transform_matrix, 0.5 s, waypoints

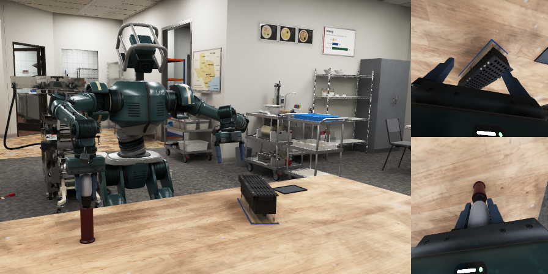R 601 -382 154, 0 0 -100, 0 -100 0, 35. L 445 270 183, 26 0 -97, 0 100 0, 110. Base. Camera 1757 -616 502, -86 49 -14, 50 87 2
right matrix: 1.000 0.002 -0.002 0.601 0.002 -1.000 -0.003 -0.382 -0.002 0.003 -1.000 0.154; gripper: 0.035
left matrix: -0.966 0.003 0.259 0.445 0.003 1.000 0.000 0.270 -0.259 0.001 -0.966 0.183; gripper: 0.110
base: 0.000 0.000 0.000

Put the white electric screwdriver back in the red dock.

right matrix: 1.000 0.002 -0.004 0.601 0.002 -1.000 -0.004 -0.382 -0.004 0.004 -1.000 0.152; gripper: 0.058
